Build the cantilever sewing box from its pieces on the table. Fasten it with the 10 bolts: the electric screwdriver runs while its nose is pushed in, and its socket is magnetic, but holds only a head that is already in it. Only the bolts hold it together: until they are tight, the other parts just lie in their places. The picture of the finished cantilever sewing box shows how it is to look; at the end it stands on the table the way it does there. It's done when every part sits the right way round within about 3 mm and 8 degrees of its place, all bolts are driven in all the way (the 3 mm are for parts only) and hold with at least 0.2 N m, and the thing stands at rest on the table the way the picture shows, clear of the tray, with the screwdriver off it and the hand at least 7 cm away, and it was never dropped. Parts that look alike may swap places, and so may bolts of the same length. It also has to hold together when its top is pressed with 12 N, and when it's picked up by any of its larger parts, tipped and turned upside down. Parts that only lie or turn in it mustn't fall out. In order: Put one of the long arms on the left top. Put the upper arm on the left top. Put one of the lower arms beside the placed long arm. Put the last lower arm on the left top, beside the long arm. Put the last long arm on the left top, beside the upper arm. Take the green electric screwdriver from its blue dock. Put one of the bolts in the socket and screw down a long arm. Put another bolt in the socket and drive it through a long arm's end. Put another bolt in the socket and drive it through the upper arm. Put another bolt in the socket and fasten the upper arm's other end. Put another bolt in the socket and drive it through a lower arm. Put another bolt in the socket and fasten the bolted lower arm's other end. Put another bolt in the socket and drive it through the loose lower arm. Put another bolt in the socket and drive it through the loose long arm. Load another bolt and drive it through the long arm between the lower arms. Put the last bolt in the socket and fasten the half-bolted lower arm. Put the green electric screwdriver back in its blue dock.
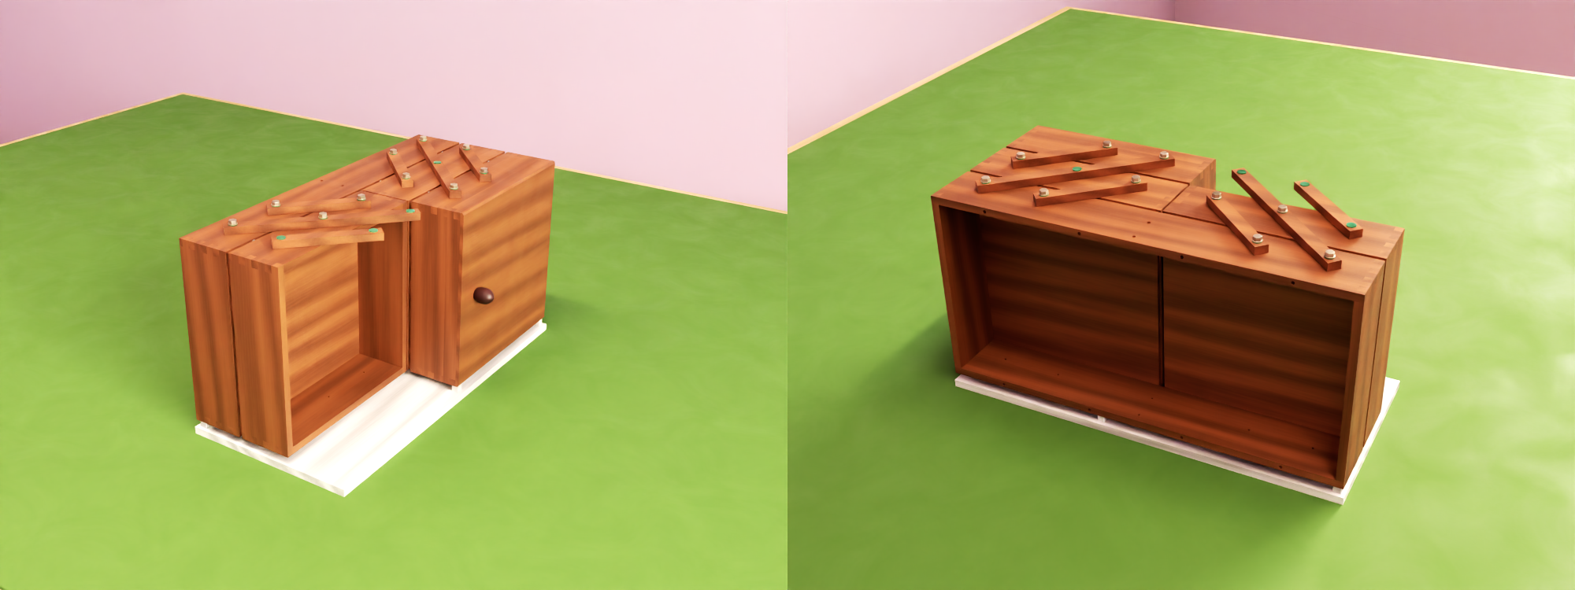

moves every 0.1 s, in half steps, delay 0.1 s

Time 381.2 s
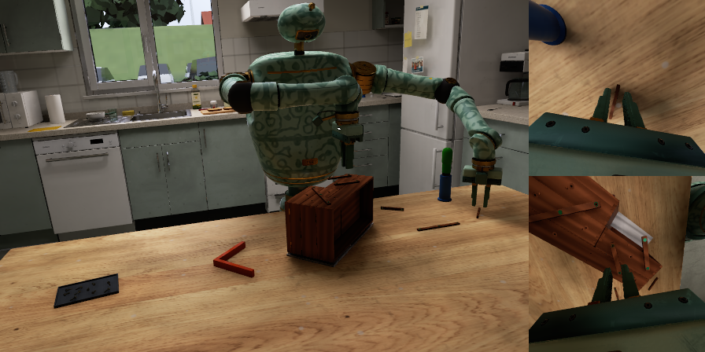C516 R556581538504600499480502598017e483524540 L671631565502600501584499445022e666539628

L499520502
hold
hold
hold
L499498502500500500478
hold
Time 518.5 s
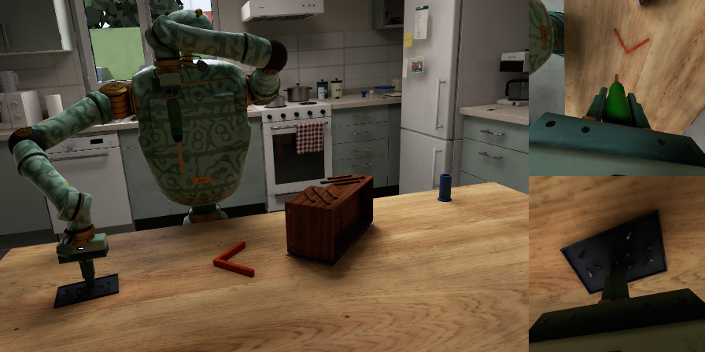C516 R377634482501600504402501479006e331545526 L441538506502600499518499402034e504498537

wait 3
R499498502500500500505
R499486502
R500474503
R502468501
R500468500
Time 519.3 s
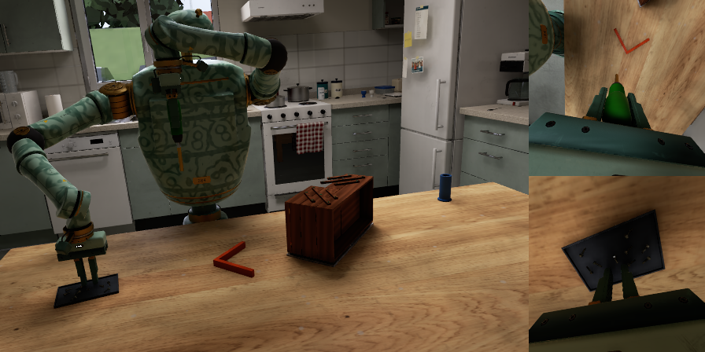C516 R377631482501600504402502479016e330544526 L441538506502600499518499402034e504498537

R500480500
hold
hold
hold
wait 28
R498498499500490500500
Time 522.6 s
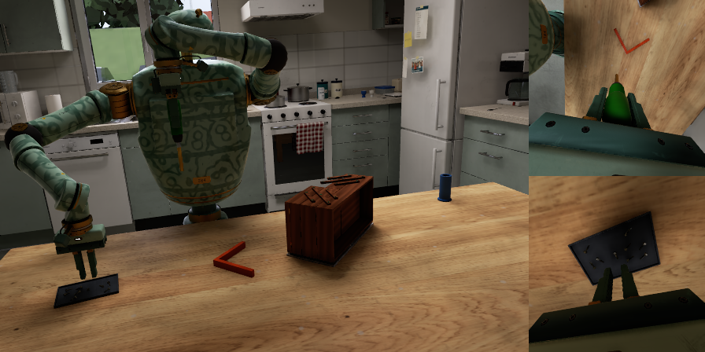C516 R377627482501600504402502479016e329542527 L441538506502600499518499402034e504498537

R498498496500478500500
R498498496500468500500
R497498498499464502500
R495498496500462500500
R495500496500462500500
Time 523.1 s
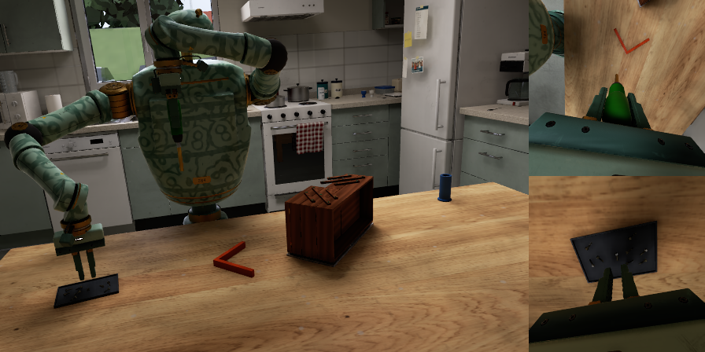C516 R376627481500600504408501460016e329541526 L441538506502600499518499402034e504498537

R496500495500462500500
R498498493500462500500
R498498493500462500500
R498498496500462500500
R498498496498462499500
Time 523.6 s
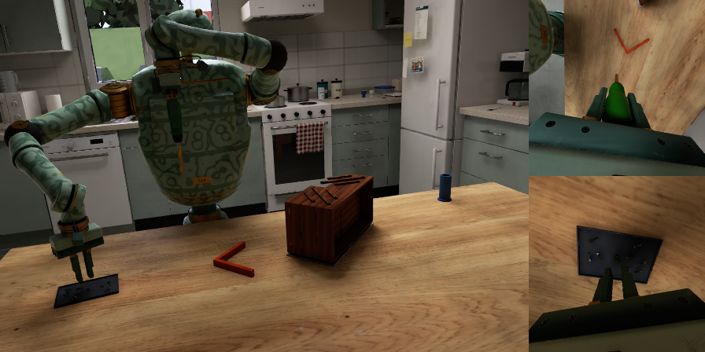C516 R375627479498600504428502431016e330540525 L441538506502600499518499402034e504498537

R496498495498462499500
R495498494500462500500
R496498495500462500500
R496500495500462500500
R496500495500462500500
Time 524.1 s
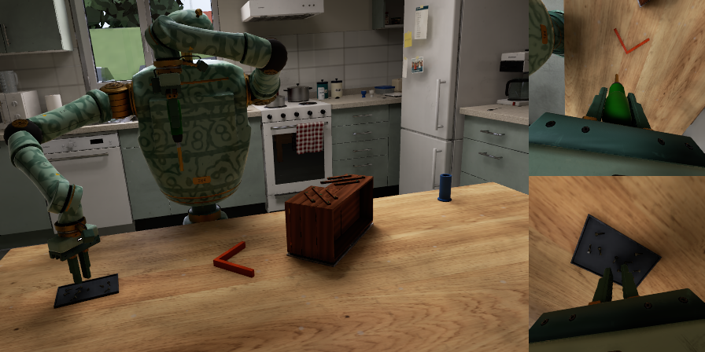C516 R374627477498600503456502410016e330539525 L441538506502600499518499402034e504498537

R496498495500462500500
R496498495500462500500
R496498495500464500500
R498498493500464500500
R498498493500462500500
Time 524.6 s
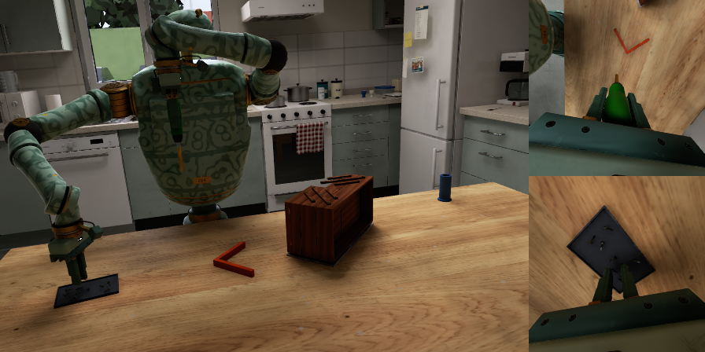C516 R373627476497600503489502401016e331538524 L441538506502600499518499402034e504498537

R496498495500462500500
R495498496500462500500
R495498496500462500500
R496498495500462500500
R498498493500462500500
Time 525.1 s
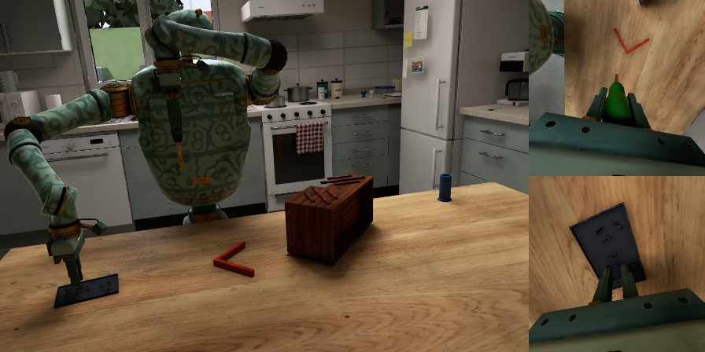C516 R372627474496600502523502403016e332538523 L441538506502600499518499402034e504498537

R498498496500462500500
R496500495500462500500
R496500495500464500500
R496498495500462500500
R496498495498464499500
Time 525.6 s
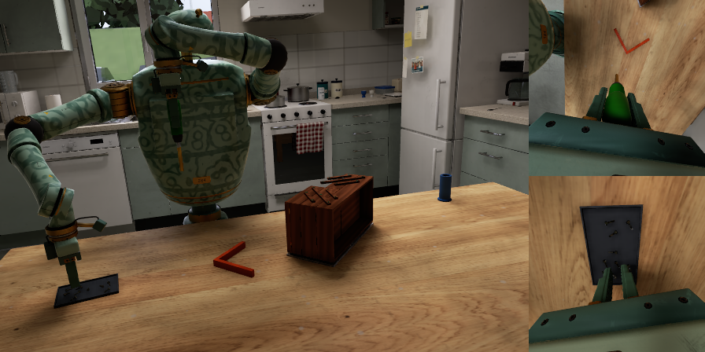C516 R372627472496600500555503416016e333537522 L441538506502600499518499402034e504498537

R496498495498466499500
R497498498499478502500
hold
R500498500500498500500
hold
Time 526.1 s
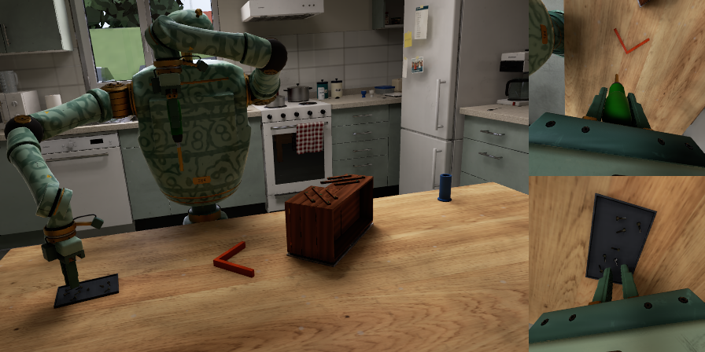C516 R371627471496600499573502432016e333536522 L441538506502600499518499402034e504498537

hold
hold
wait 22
R500508503500498500492
R500522503500496500500
R499528502
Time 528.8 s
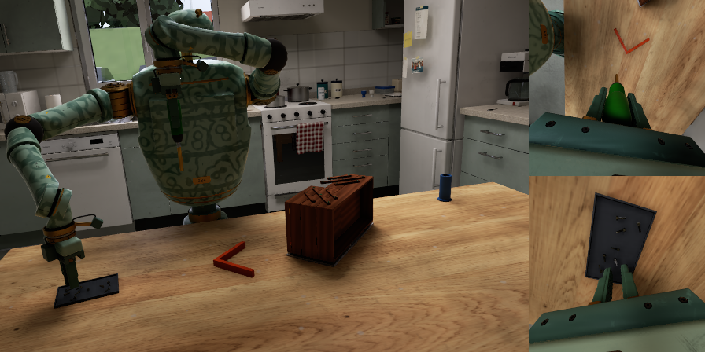C516 R371627471496600499573502432011e333537522 L441538506502600499518499402034e504498537

R500526500500498500500
R503518500
R503512502
R502506501
R500502500
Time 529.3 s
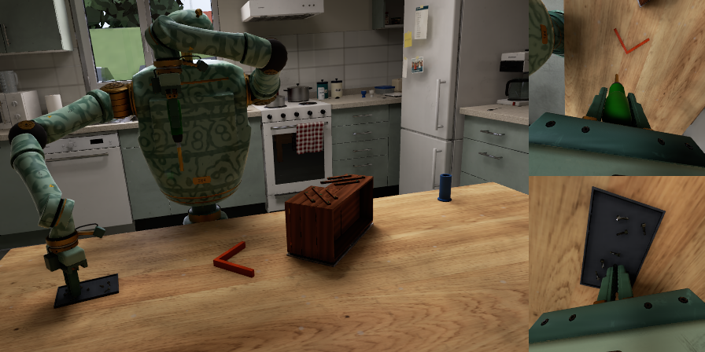C516 R372633471496600499575502433006e335540521 L441538506502600499518499402034e504498537

hold
R500500500500500500494
hold
R499500502
hold
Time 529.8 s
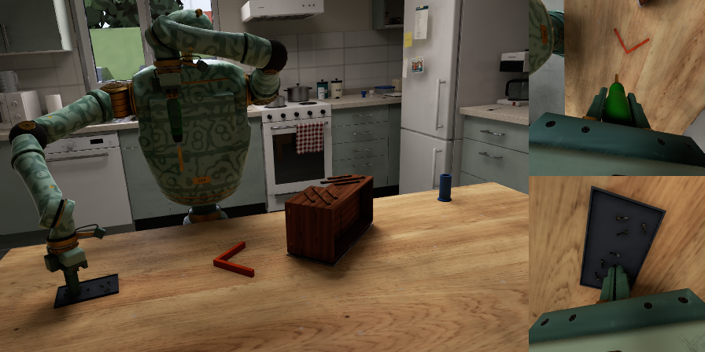C516 R372634471496600499574502433001e336540521 L441538506502600499518499402034e504498537

hold
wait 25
R500498500
R502480501500500497500
R506456505500502493500
R519438511505508484500
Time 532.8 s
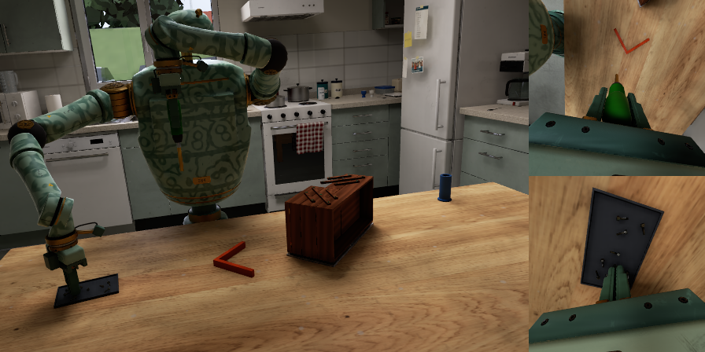C516 R372631471498600499574501433002e335540522 L441538506502600499518499402034e504498537

R535434521508512476500
R547442525508514469500
R551454528511514466500
R551462528511514466500
R550462527512514467500
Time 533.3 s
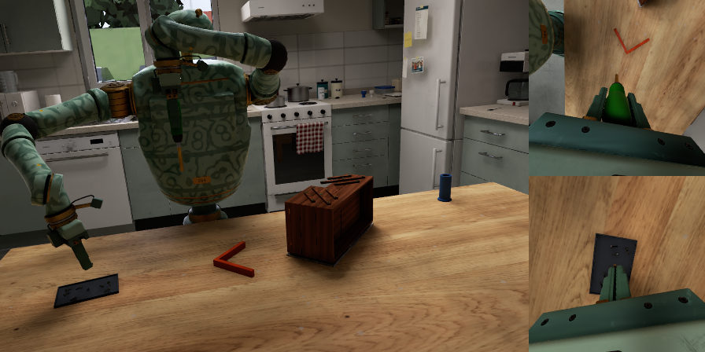C516 R382617476521598505565489425002e327535526 L441538506502600499518499402034e504498537

R553462526513514465500
R553462526513514465500
R553462529515514466500
R552460531515512466500
R550460530515512466500
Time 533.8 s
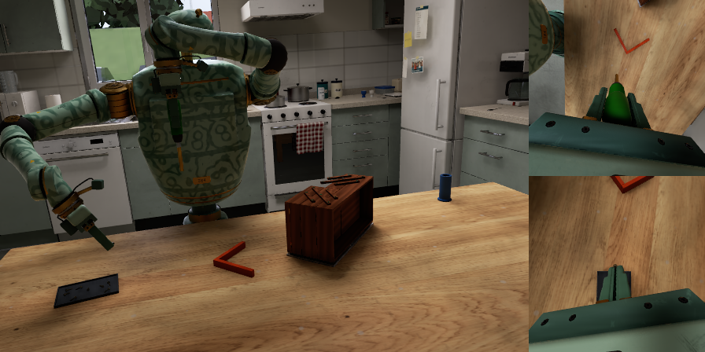C516 R395607483550586511551482416002e323537530 L441538506502600499518499402034e504498537

R549462529517512467500e489506512
R549462529517510467500
R549460529517510467500
R546460529518510469500
R545458531519508467500
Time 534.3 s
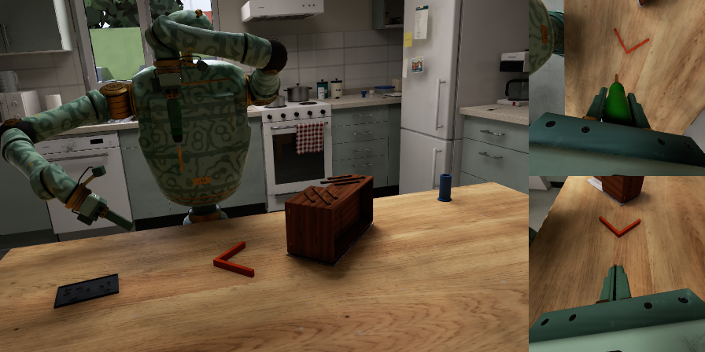C516 R408598491573566516536482409002e320540533 L441538506502600499518499402034e504498537

R547458530519508467500
R549456529519508467500
R549458529518506469500
R547458530521504468500
R546460529521504468500
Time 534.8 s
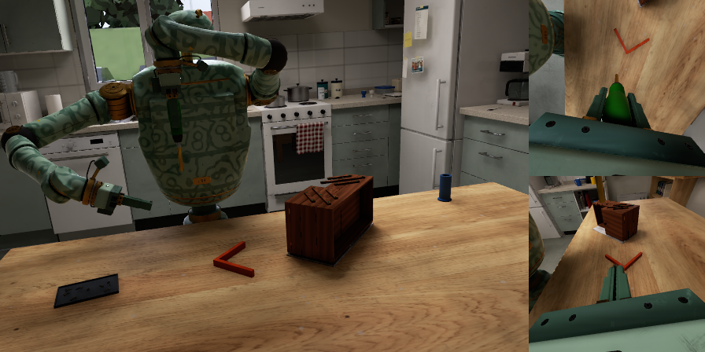C516 R421587498590540520526490404002e320545536 L441538506502600499518499402034e504498537

R548460526521504468500
R560458527520504470500
R569456528517502473500e526530489
R565466523511502481500
R553478516
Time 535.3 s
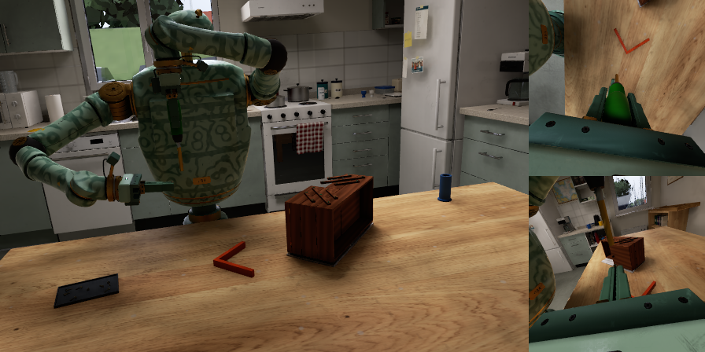C516 R436576505597511522522501403002e324553535 L441538506502600499518499402034e504498537

R530490510502500497500
R510494503
hold
hold
hold
hold
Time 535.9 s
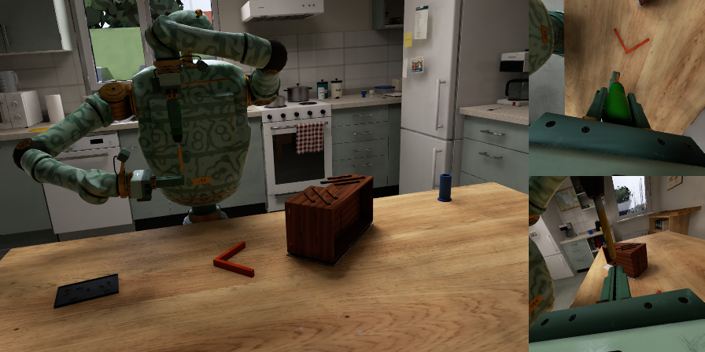C516 R441574506597509522522502403002e327555533 L441538506502600499518499402034e504498537

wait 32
L500504503
L499514504
L499516504
L500512503
L500508500
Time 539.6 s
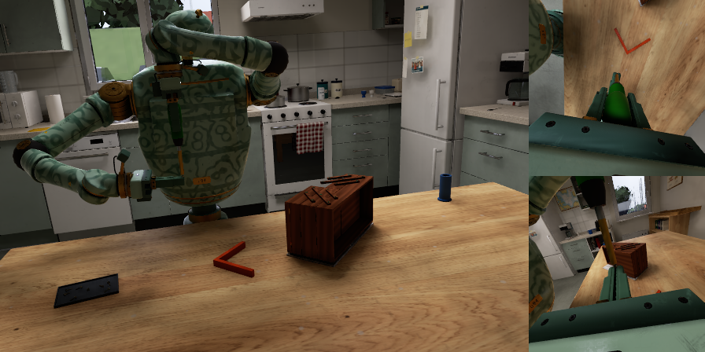C516 R441574506597509522522502403002e327555533 L440541506502600499518499402034e504500536

L500508500e501514496
L500508500
L500508500
L499508502
L500506503
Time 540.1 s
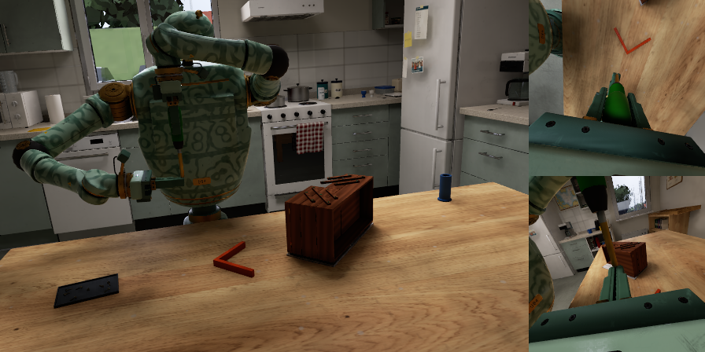C516 R441575506597510522522502402002e327555533 L440542506502600499518499402034e505502536

L500502503
L500496500
hold
L499500502
hold
